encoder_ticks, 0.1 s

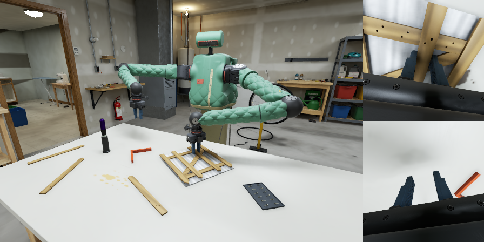R joints 101 67 -113 125 -94 77 59, 611 -331 172, 0 0 -100, 0 100 0, 38. L joints 70 46 -93 117 -111 81 -48, 636 148 27, 0 1 -100, -86 51 0, 26. Torso joints 676. Base. Camera 1531 549 539, -83 -47 -31, -49 87 0
3195,2805,767,3475,974,2923,2715,38,2845,2572,995,3378,787,2975,1501,26,676,0,0,2048

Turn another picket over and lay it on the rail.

3195,2805,767,3475,974,2923,2715,38,2845,2571,995,3378,787,2976,1502,41,676,0,0,2048
